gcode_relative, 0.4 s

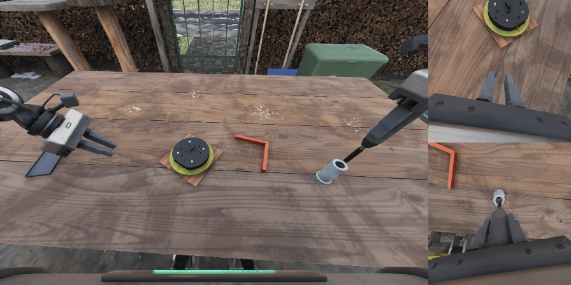R 336 -370 231, -1 -1 -100, 27 -96 1, 31. L 375 309 111, 9 -55 -83, -98 -17 0, 20. Base. Head 0 50. Camera 117 0 448, 64 0 -77, 0 -100 0

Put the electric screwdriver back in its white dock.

T1 G91 G1 X0.4 Y0.7 Z-30.7 A0.5 B0.0 C0.0 S21.2
